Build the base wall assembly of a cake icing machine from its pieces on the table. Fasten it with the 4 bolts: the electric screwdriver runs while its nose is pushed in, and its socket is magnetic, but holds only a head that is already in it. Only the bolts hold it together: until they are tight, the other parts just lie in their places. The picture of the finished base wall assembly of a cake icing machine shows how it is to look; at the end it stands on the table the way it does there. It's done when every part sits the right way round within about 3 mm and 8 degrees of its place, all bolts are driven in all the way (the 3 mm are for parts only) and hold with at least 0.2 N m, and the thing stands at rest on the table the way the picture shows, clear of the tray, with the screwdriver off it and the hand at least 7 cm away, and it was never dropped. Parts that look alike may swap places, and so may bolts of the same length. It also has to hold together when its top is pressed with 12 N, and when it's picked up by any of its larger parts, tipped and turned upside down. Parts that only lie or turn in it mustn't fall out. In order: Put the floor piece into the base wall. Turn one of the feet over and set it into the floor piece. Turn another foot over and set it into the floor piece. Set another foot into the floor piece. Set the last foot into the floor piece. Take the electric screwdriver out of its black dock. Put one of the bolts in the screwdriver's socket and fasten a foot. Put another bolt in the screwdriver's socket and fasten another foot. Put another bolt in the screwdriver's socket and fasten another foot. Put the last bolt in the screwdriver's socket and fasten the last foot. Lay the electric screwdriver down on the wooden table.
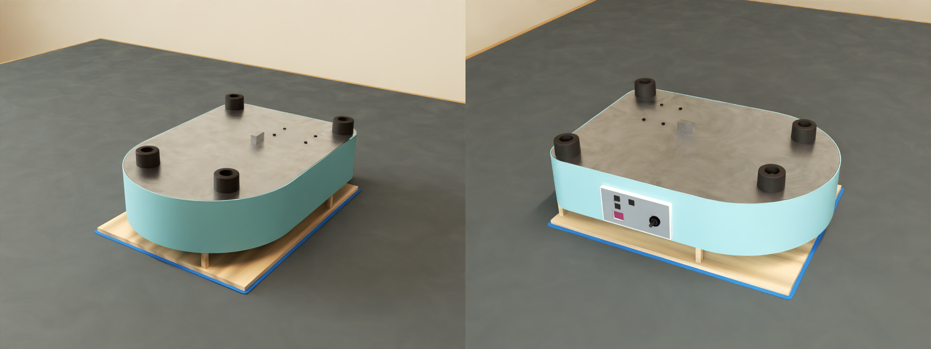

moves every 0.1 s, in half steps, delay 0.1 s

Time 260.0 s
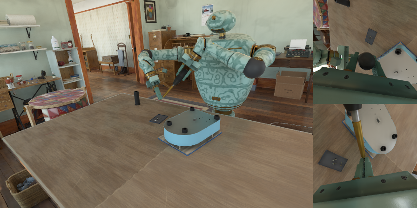C522 R500595497531588463516457411003e479542589 L529568512445583509572553455037e604547456

L502502500471528487500
L500502500472528488500
L500502500474528488500
L500500500473528486500
L502498500472528488500
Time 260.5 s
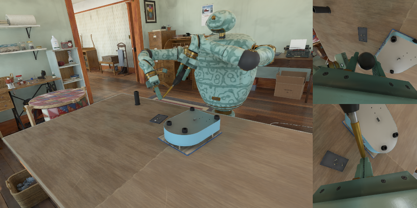C522 R500595497530588463515458411002e479542589 L530569512457590499563529428037e599538461

L502500500472528488500
R504496501502500498500 L502500498474528488500
R504498501504502497500 L500500498474528488500
R504496501505506495500 L500500498483520493500
R504496501508508497500 L498498500
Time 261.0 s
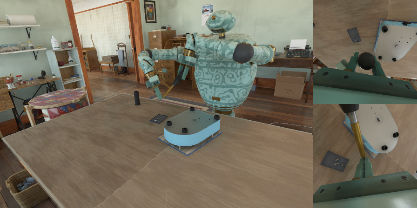C522 R500595497531588465514459410003e479541588 L530569512467593485547502412037e595533466

L500498500505500503500
L498498502509494507500
R502498500500500498500 L498498502509494507500
hold
hold
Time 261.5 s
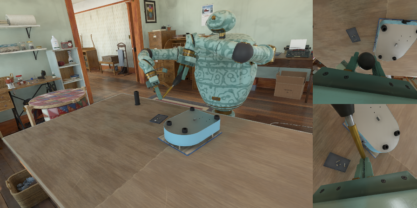C522 R500595497531589466510462408003e479541587 L530569512465593486549506413037e596534465

hold
hold
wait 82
R504498501500500500514
R504498501500500500512
L500496502
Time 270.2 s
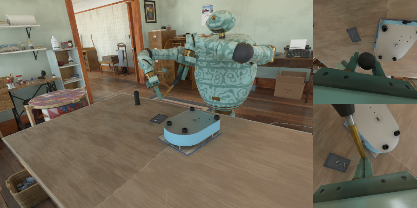C522 R500595497531589467510462408017e479541587 L530569512465593487549506413037e596534465

L504496501
hold
R497490505 L502496502
R491478510500500500496
R488472516500494502500 L509490505
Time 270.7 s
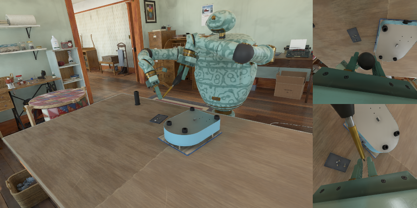C522 R499593498531589467510462408011e479540588 L530569512465593487548506413037e596534465

R488476524501484506500 L518480509500500500500
R492494526501474508500 L524476510504492499500
R496518523500468510500e500502500 L528480508510484498500
R497534521500466512500 L522488500514476498500
R499538518502464514500 L513496496516470497500
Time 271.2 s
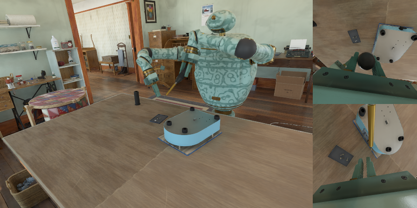C522 R497594504531591474534464413011e479540590 L535565513467594490557511419037e599528463

R501538520502462514500 L509500494518468497500
R499536518500462514500 L507500493518468497500e509502490
R497534519500464514500 L509498492518468497500
R497534519502464512500 L509498494518468497500
R497532519502464512500 L509496494518468497500
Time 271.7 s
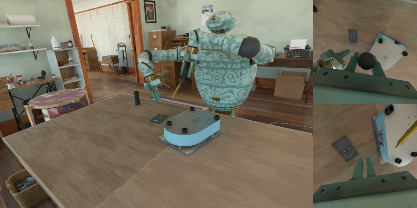C522 R496604509527595485565471430011e479544589 L537566511473596497579520442037e601528461

R497532521502464514500 L509496492518470497500
R497532521500464514500 L507496493518470497500
R497530519500464514500 L507496493518468497500
R497530519502464512500 L507494495518468497500
R497530517502464512500 L507494495518468497500
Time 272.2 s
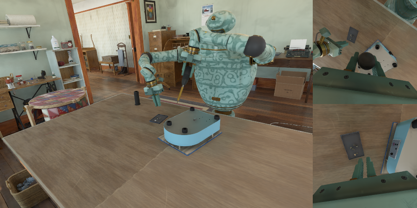C522 R495613514519598494588480456011e479548588 L539566509476597506593525471037e605527458

R497530517500464514500 L507494493518468497500
R495528517500464514500e502506500 L507494495518468497500
R493528517500464514500 L507494495518470497500
R495528517502464514500 L509494494518470497500
R494530515502464512500 L507494493518468497500
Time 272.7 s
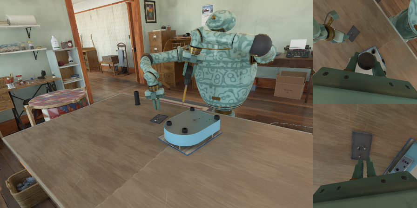C522 R493621518508600499599492488011e479551588 L541565507476596515597524504037e610526455

R492528512500464512500 L507490491518468497500
R494536511500472510500 L507490491518468497500
R497546509501482508500 L507488493518468497500
R499548504501490504500 L505488493517468495500
R500540500 L505488493517470495500
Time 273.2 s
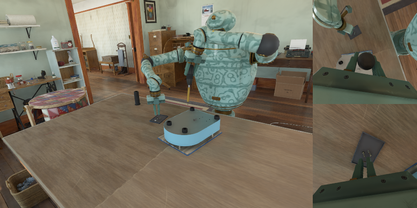C522 R491631520500600501600499510011e480555588 L542563505474594523593518533037e614526452

R500524500 L505488493518468497500
L507488495518468497500
L507486493518468497500
L505486493518468497500
L505492493516470497500
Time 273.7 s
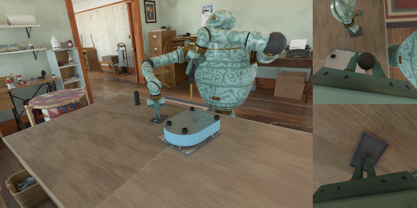C522 R491635520500600500599500510011e480558587 L543561503469590530579507561037e620525450

L505502495516474497500
L503518495512482498500
L502534498
R500500502 L502538502500498500500
L502530502
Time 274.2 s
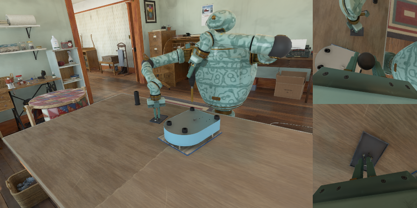C522 R491635520500600500599500510011e480558587 L544567502466588533568499573037e624529447

L502518500
hold
hold
hold
hold
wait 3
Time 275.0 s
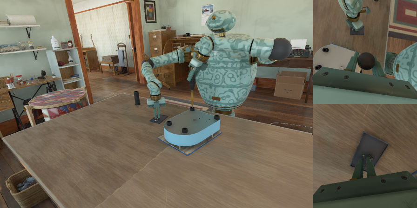C522 R491635520500600500599500510011e480558588 L544569501466588533568499573037e624531447

hold
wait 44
L500498502
L501500504
L501504504
L502506502
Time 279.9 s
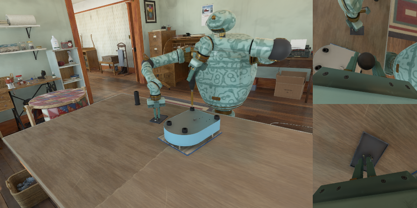C522 R491635520500600500599500510011e480558588 L544570502466588533568499573037e624531447

L502508502
L502506500
L500506500
L500504500
L500504502
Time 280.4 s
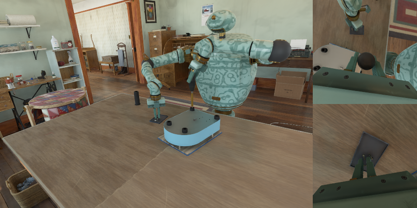C522 R491635520500600500599500510011e480558588 L544572502466588533568499573037e624532447

L502502502
L502502502
L502502500
L502502500
L502502500
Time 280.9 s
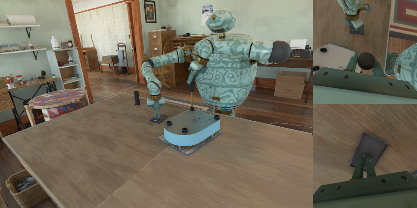C522 R491635520500600500599500510011e480558588 L544574502466588533568499573037e624534447

L500502502
L500502502
L502502500
hold
L502498500
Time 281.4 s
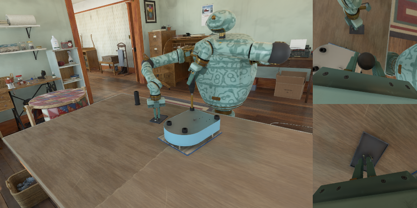C522 R491635520500600500599500510011e480558588 L544575502466588533568499573037e624534446

hold
hold
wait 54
R500506500 L502504502
R498514500 L502508502
R498516502 L502512500
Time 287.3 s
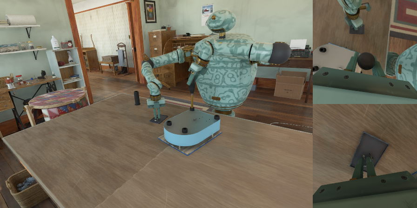C522 R491637520500600500599500510011e480559587 L544576502465588533568500573037e624535446

R498512500 L502512500
R500506500 L500512502
L500510502
hold
R502500500500500500489
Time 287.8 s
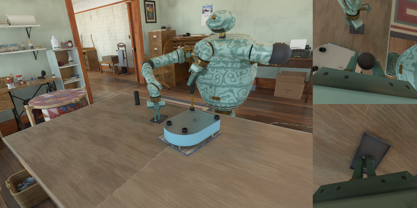C522 R491638520500600500599500510011e480559587 L544576502465588533568500573037e624535446

L500510502
hold
L500510502
hold
hold
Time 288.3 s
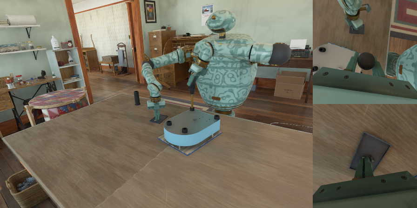C522 R491638520500600500599500510003e480559587 L544576502465588533568500573037e624535446

hold
L500510502
R500498500
R498488500
R498476500
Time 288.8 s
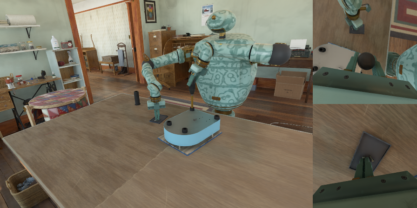C522 R491637520500600500599500510003e480559587 L544577502465588533568500573037e624535446

R500470500 L500510502
R502470500
R502482500
hold
hold
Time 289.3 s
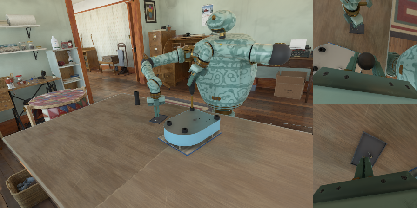C522 R491632520500600500599500510003e480556588 L544577502465588533568500573037e624536446

hold
hold
hold
hold
hold
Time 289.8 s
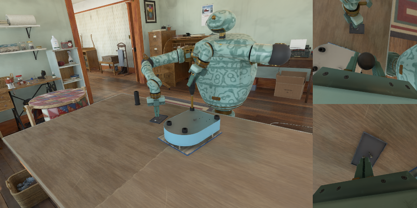C522 R491632520500600500599500510003e480556588 L544577502465588533568500573037e624536446

hold
hold
hold
hold
hold
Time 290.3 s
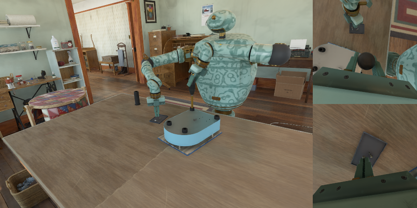C522 R491632520500600500599500510003e480556588 L544577502465588533568500573037e624536446

hold
hold
hold
hold
hold
